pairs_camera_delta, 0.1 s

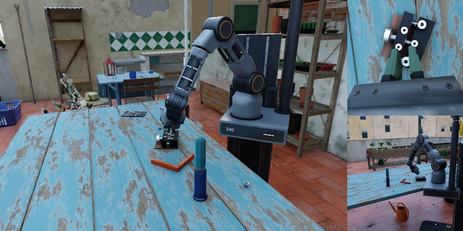R -17 56 1131, -17 57 80, 91 -22 35, 16. Base. Camera 1277, -3 -95 -32

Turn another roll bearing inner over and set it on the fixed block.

position x=+6 y=-7 z=+23 rotation rx=+7.0 ry=+0.9 rz=+5.9 grip=-7 | base forward=+0 left=+0 turn_left=+0.0
